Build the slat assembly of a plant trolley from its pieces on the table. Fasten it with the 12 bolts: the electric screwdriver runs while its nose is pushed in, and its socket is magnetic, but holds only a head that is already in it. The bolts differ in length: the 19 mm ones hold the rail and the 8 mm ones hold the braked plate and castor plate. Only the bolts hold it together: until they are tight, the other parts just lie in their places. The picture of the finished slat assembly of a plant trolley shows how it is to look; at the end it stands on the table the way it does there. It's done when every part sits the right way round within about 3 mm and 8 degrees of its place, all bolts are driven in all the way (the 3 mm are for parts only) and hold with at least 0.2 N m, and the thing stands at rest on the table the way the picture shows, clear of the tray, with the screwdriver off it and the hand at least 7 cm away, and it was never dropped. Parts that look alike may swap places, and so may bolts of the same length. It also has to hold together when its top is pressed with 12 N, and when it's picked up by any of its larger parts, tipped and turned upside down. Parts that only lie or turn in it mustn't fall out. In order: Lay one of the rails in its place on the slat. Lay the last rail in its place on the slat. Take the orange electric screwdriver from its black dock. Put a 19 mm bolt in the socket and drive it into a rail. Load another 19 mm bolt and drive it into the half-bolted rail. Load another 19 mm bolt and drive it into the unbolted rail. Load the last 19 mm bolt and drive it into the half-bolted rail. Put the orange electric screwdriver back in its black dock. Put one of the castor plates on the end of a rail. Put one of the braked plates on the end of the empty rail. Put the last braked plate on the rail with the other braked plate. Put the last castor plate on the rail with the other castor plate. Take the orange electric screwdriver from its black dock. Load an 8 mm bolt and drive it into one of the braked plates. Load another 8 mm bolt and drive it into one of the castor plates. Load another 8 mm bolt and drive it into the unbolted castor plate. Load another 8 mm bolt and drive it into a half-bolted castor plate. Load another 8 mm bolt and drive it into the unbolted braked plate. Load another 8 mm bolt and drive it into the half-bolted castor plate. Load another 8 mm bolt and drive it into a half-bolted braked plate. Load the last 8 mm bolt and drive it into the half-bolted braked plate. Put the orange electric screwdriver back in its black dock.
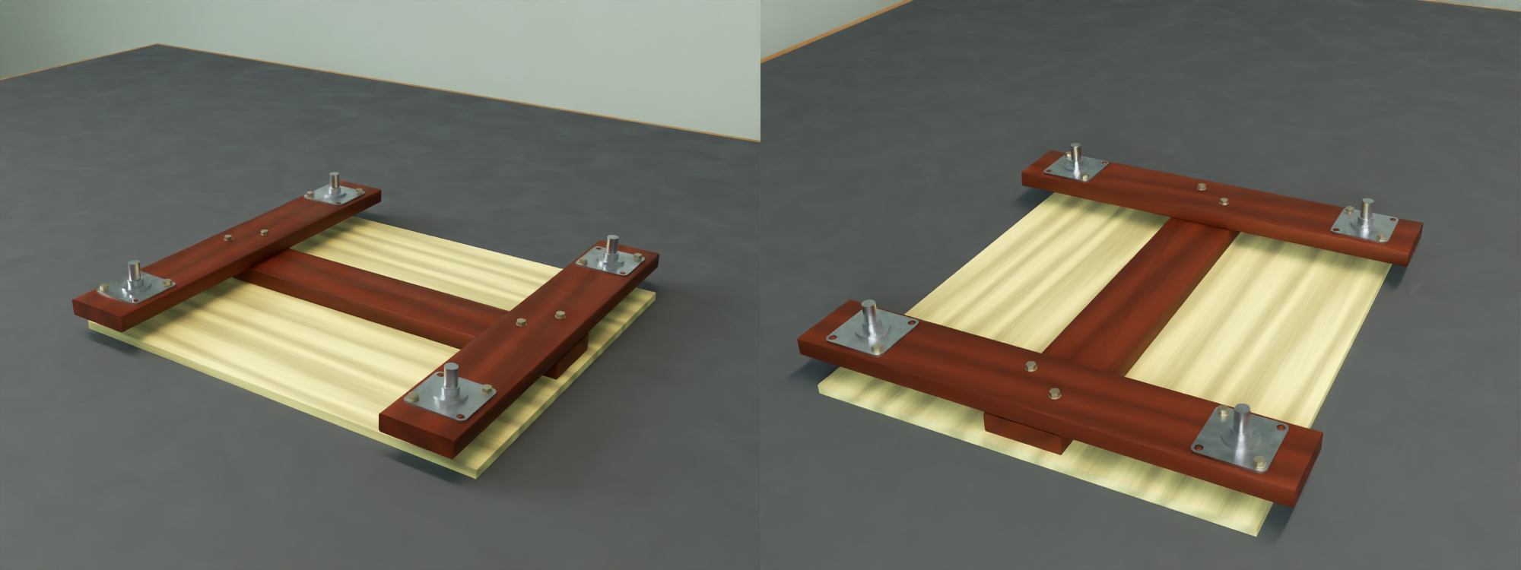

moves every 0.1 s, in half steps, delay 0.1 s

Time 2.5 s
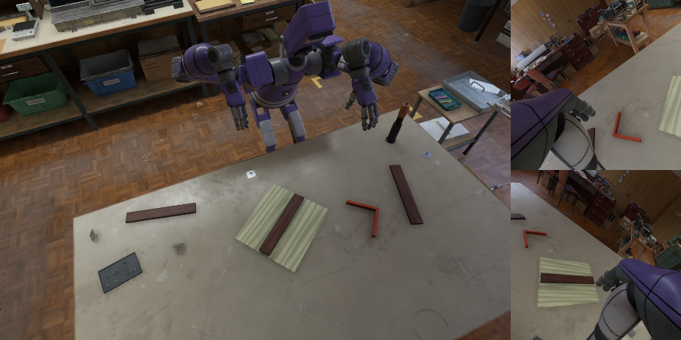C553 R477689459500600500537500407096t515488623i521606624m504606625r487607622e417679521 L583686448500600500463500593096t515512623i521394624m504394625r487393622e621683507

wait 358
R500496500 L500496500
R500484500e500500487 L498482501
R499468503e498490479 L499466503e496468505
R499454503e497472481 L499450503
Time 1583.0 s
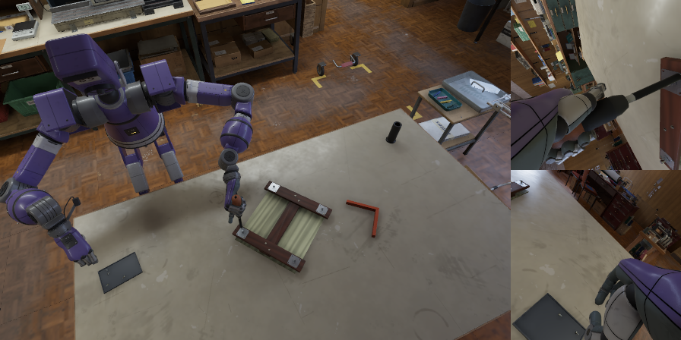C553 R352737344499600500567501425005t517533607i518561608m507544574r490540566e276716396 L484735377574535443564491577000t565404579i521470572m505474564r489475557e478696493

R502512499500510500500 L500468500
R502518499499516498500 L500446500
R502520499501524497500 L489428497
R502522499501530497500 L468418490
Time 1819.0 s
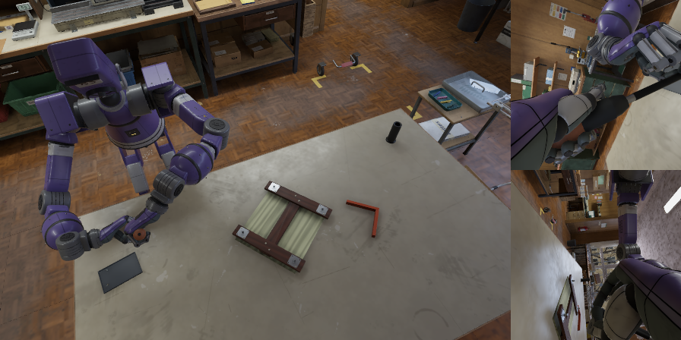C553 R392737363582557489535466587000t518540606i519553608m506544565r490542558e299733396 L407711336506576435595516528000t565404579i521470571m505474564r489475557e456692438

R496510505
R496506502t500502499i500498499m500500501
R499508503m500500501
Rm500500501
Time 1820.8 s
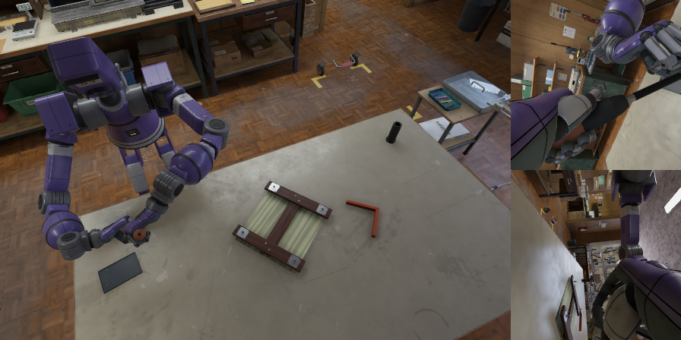C553 R391739364582557490535466587000t518541606i519551607m506544567r490542560e297734398 L407711336506576435595516527000t565404579i521470571m505474564r489475557e456692438

hold
hold
hold
hold
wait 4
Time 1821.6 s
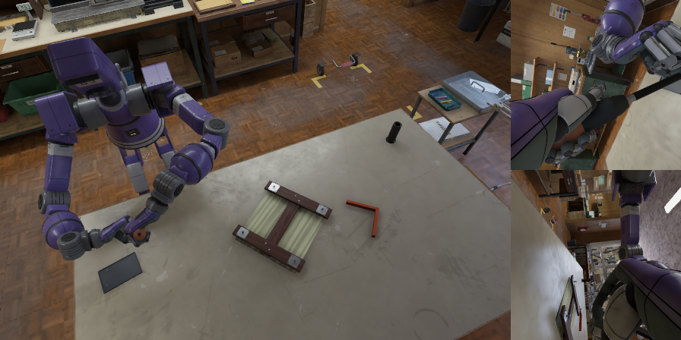C553 R391739364582557490535466587000t518541606i519551607m506544567r490542560e297734398 L407711336506576435595516527000t565404579i521470571m505474564r489475557e456692438

hold
hold
hold
hold
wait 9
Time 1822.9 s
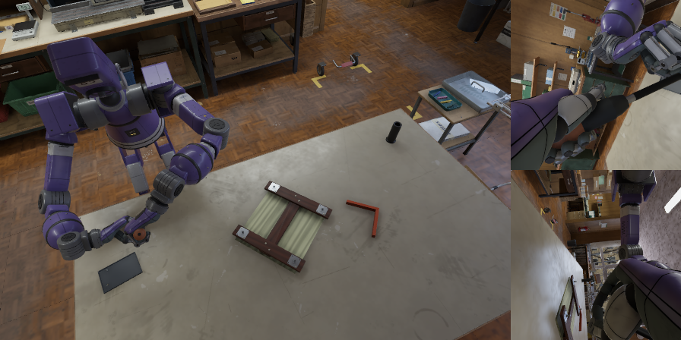C553 R391739364582557490535466587000t518541606i519551607m506544567r490542560e297734398 L407711336506576435595516527000t565404579i521470571m505474564r489475557e456692438

hold
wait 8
L500498500
R492494502t500501500i500501500m500500502r500499502 L504492498
R484488504t500499500i500503500r500498504 L506484495
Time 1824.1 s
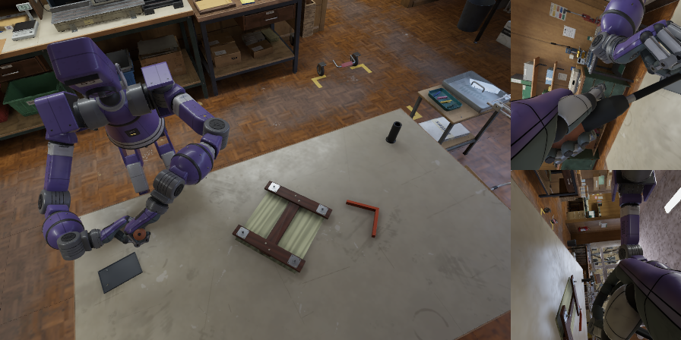C553 R391739364582557490535466587000t518541606i519551607m506544567r490542560e297734398 L407711336506576435595516527000t565404579i521470571m505474564r489475557e456692438

R471480504t500493501i499509501m500498505r500499505 L511476492
R463474506501502502500t500496501i499504501r500499505 L515472494499496498500
R462480500501510506500t500493501i499506501m500499504r500500503 L521476505496492493500
R469488493502518508500t500496500 L526484516492488489500
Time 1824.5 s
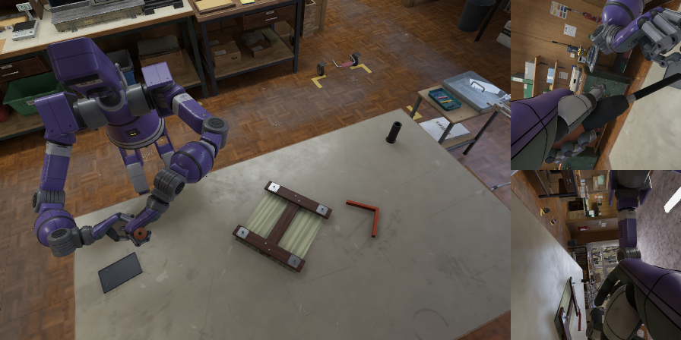C553 R385735365581558488537466586000t518537607i518558608m506542571r490540566e292733398 L410706335508575434594515529000t565404579i521470571m505474564r489475557e456690437

R478496493504524512500 L535492527489484483500
R485500492506530515500m500501501 L539496536487482480500
R485500492508534516500m500501501 L540496542486480478500e539486549
R484500490508534516500m500501501e460480505 L540496542484478479500
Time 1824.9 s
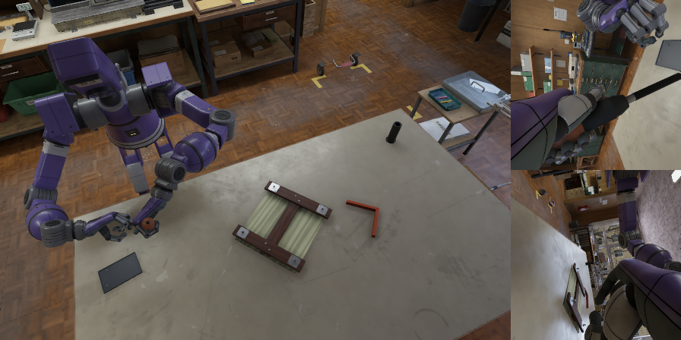C553 R380734363571566475557468576004t518533606i518561608m506543573r490540566e284732400 L418704341526567430592506539000t565404579i521470571m505474564r489475557e462687444

R484500490508532516500 L542496541484478479500
R485500490508532516500 L543498543485478476500
R486502491508532516500 L542500541486478478500
R486500491507534514500 L538498539487480480500
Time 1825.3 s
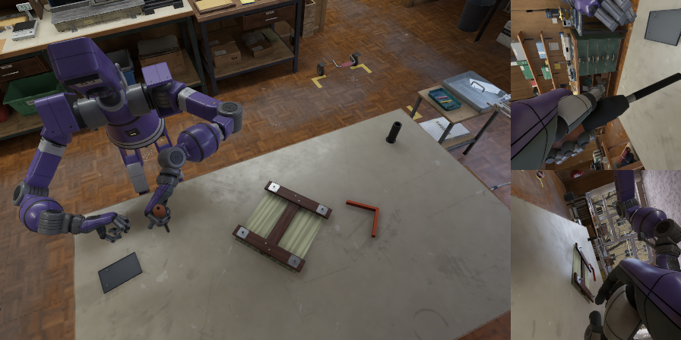C553 R376735360555576464577472558004t518533606i518561608m506543574r490540566e277728401 L428703350547552428585497553000t565404579i521470571m505474564r489475557e469687454

R485498490509534513500 L533498532488482481500
R485500490511534512500 L527498526489484483500
R485500488513534511500 L524500519492488489500
R485502488515532510500 L519500515494490492500
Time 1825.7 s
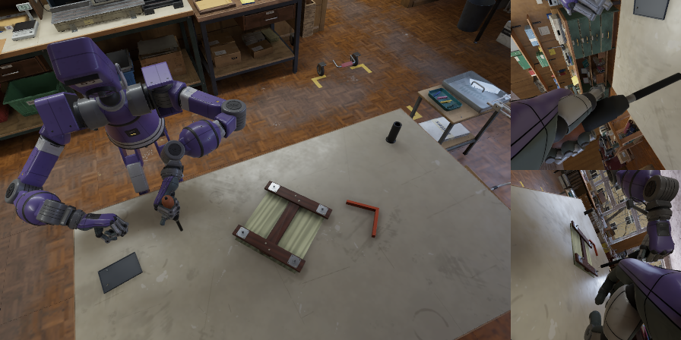C553 R372735358537583458591477534004t518533606i518561608m506543574r490540566e273724401 L435703356561538431577492564000t565404579i521470571m505474564r489475557e472690460

R485502488515532510500 L513500511496492493500
R485502488515534510500 L506500508
R486502487515534508500 L502500504499498498500
R486502487515534508500
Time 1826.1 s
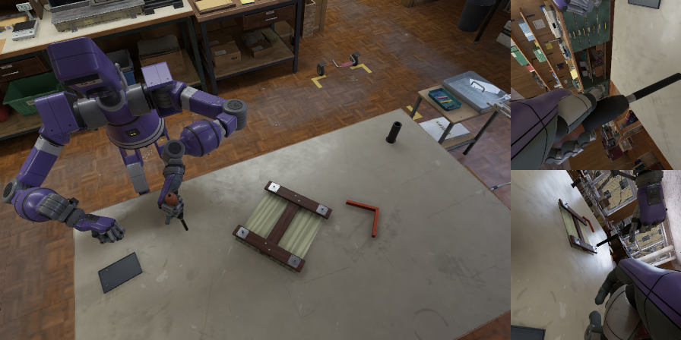C553 R368736355521589460598481509004t518533606i518561608m506543574r490540566e273722400 L438703358566534433573491567000t565404579i521470571m505474564r489475557e472691462

R484502486517532507500
R484500486516532505500
R484502486516534505500
R484502486516534505500
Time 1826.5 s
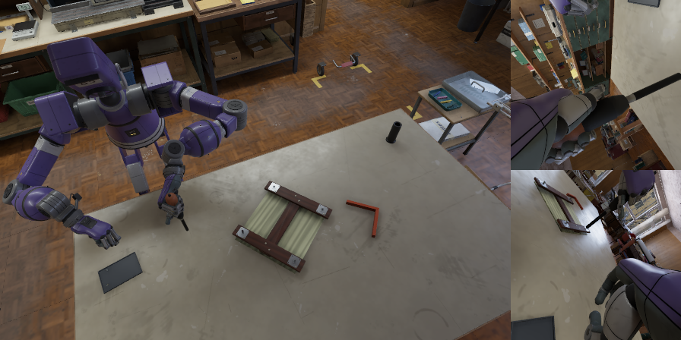C553 R364736352508594468597486482004t518533606i518561608m506543574r490540566e274721398 L438703358566533433573491568000t565404579i521470571m505474564r489475557e472691462

R483502484517534502500
R481502485518532500500
R481502485517532498500
R481502485515532499500
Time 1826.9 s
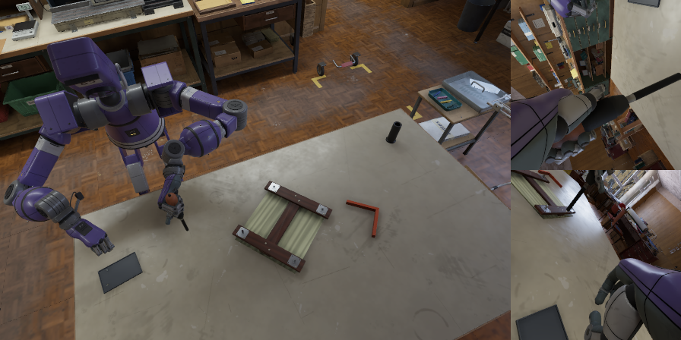C553 R360737349500598480590491457004t518533606i518561608m506543574r490540566e276721397 L438703358566533433573491568000t565404579i521470571m505474564r489475557e472691462

R482502487515532499500
R484500486515530499500
R485500485515526499500
R486502487512524498500
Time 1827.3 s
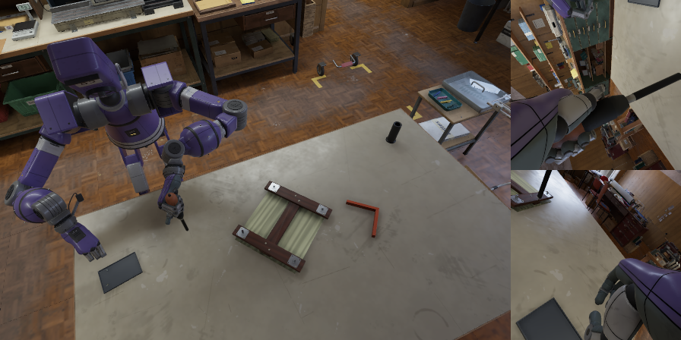C553 R356737347498600492577496437004t518533606i518561608m506543574r490540566e277721396 L438703359566533433573491568000t565404579i521470571m505474564r489475557e472691462

R485504490510520497500
R485504490508514498500
R488502490504510500500
R492498493502506499500
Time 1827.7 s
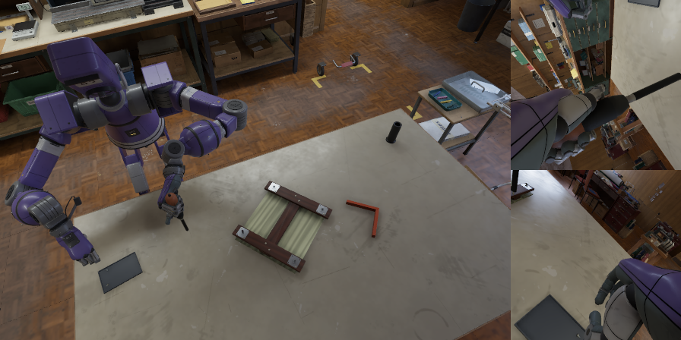C553 R353738344499600499568500427004t518533606i518561608m506543574r490540566e278721396 L438703359566533433573491568000t565404579i521470571m505474564r489475557e472691462

hold
R497500499
hold
hold
hold
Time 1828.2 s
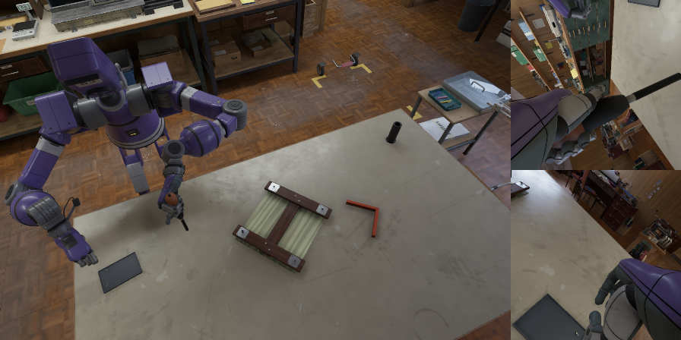C553 R352738344500600500567500426004t518533606i518561608m506543574r490540566e277721396 L438703358566533433573491568000t565404579i521470571m505474564r489475557e472691462

hold
hold
hold
hold
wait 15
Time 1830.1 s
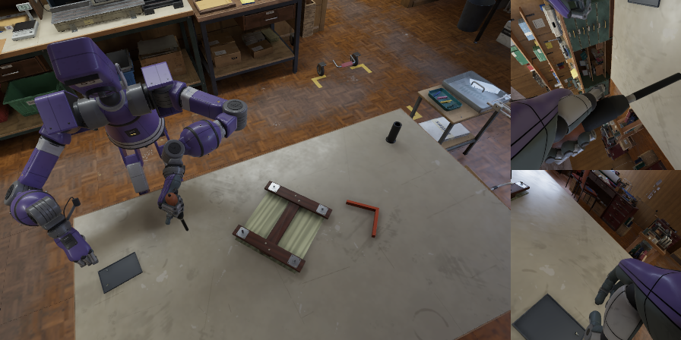C553 R352738344500600500567500426004t518533606i518561608m506543574r490540566e277721396 L438703358566533433573491568000t565404579i521470571m505474564r489475557e472691462

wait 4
L501498502
L510500502501498502500
L521504500501496502500
L539508497500492500500
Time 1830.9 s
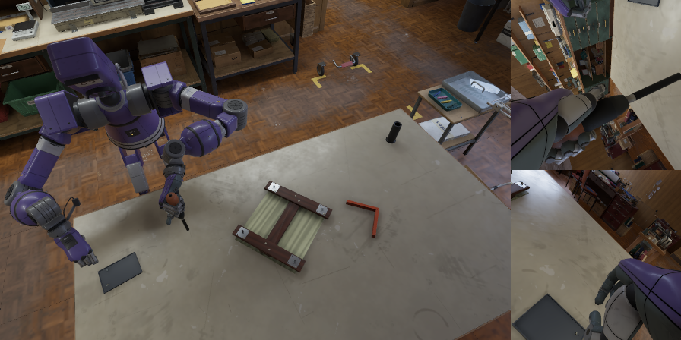C553 R352738344500600500567500426004t518533606i518561608m506543574r490540566e277721396 L439703359566533433573491568000t565404579i521470571m505474564r489475557e473691462

L559512496500488500500
L577516496501484502500
L595518495501480502500e509500525
L604518495500480500500
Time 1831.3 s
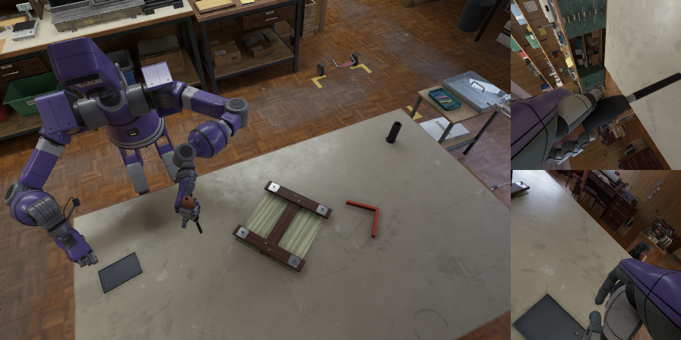C553 R352738344500600500567500426004t518533606i518561608m506543574r490540566e277721396 L454706358573534440565492575000t565404579i521470571m505474564r489475557e474693466

L607520493500478500500
L605522494502478499500
L605518492500478500500
L605520494500478500500e502502499
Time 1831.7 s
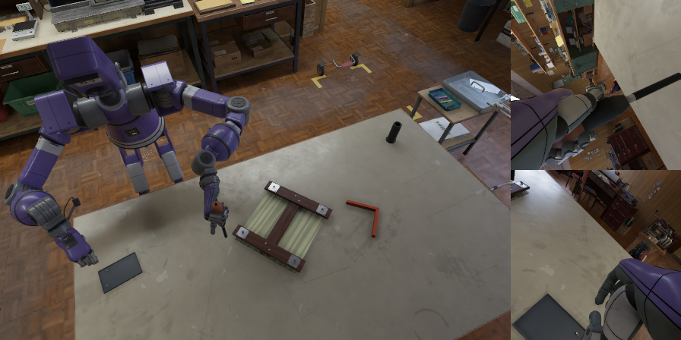C553 R352738344500600500567500426004t518533606i518561608m506543574r490540566e277720396 L477710357582533453552491585000t565404579i521470571m505474564r489475557e475694469

Re498498496 L605522492501478502500
L606518492501478502500
L605512490500478500500
L602518492500478500500
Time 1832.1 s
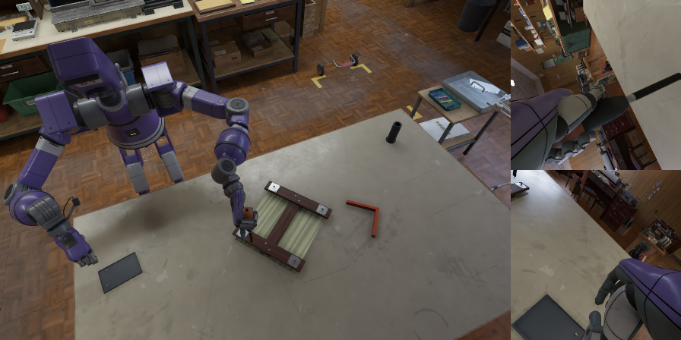C553 R352737344500600499567500426004t518533606i518561608m506543574r490540566e277720396 L498714356588533465539491591000t565404579i521470571m505474564r489475557e475694468

L600518493500478500500
L592522495500480500500
R500500500 L583522495500484500500
L561528495500488500500
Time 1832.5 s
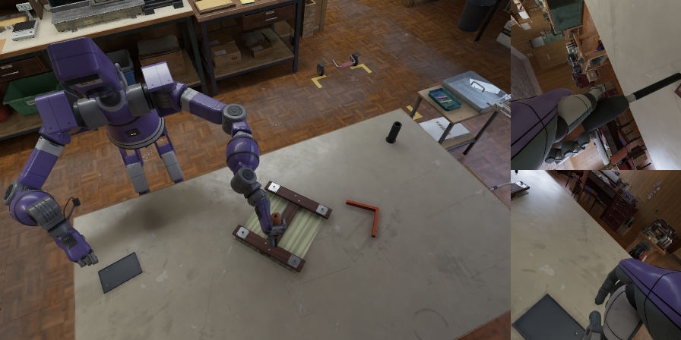C553 R352738344500600500567500426004t518533606i518561608m506543574r490540566e277720396 L520719355592533480524491597000t565404579i521470571m505474564r489475557e471696461

L542538498500490500500
L521544498
L511542499498498501500
L503534501
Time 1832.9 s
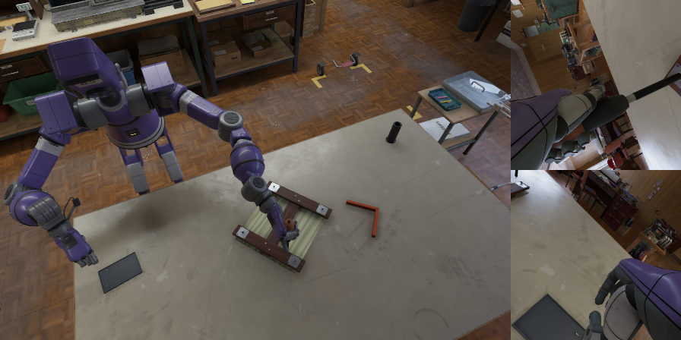C553 R353738344500600500567500426004t518533606i518561608m506543574r490540566e277720396 L530728354593533487517491598000t565404579i521470571m505474564r489475557e468699455

L500520500
L497510499
hold
hold
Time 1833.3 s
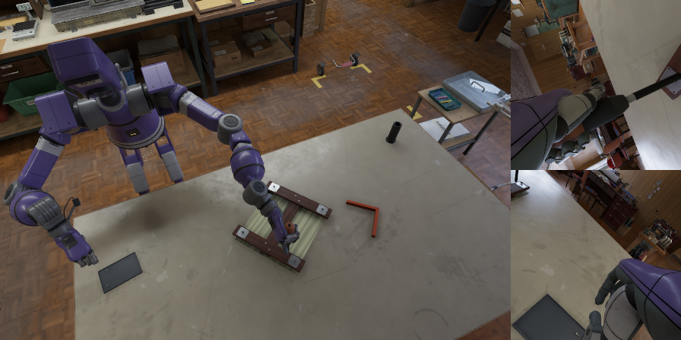C553 R353738344500600500567500426004t518533606i518561608m506543574r490540566e277720396 L530732354594533487517491598000t565404579i521470571m505474564r489475557e467702454

hold
hold
hold
hold
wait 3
